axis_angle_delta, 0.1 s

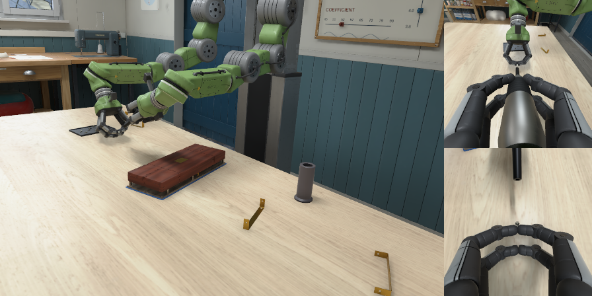R 573 -77 27, 0 59 -81, 100 0 0, 0, tips 18 -7 130, 18 6 131, -18 6 130, -18 -6 130. L 575 98 141, -3 -87 -49, -100 2 2, 12, tips 18 15 144, 18 -13 144, -18 -13 145, -18 15 144. Base. Camera 1110 1116 423, -62 -71 -32, -76 64 5

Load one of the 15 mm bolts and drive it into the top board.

right position: 0.0 0.0 0.0; thumb: 0.0 0.2 -0.2; index: 0.0 -0.3 -0.1; middle: 0.0 -0.3 -0.2; ring: 0.0 0.2 -0.1
left position: 0.0 -0.6 0.1; rotation: 0.36 -0.76 -0.54 4.2; gripper: 0.0; thumb: -0.2 -1.5 -0.7; index: 0.3 2.4 -1.2; middle: 0.3 2.5 -1.3; ring: 0.3 -2.6 -1.4
base: 0.0 0.0 0.0
